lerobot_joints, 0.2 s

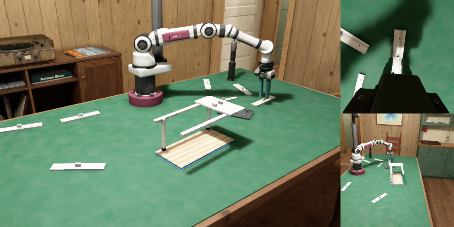R joints -52 73 39 -14 73 -68, 341 481 32, -2 14 -99, 99 13 0, 24. Camera 1231 -710 570, -75 52 -41, 57 82 0
{"j1.pos": -52.5, "j2.pos": 72.8, "j3.pos": 39.2, "j4.pos": -14.4, "j5.pos": 73.4, "j6.pos": -68.2, "grip.pos": 30}

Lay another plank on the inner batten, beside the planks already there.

{"j1.pos": -52.5, "j2.pos": 74.5, "j3.pos": 38.0, "j4.pos": -14.2, "j5.pos": 72.9, "j6.pos": -68.1, "grip.pos": 30}
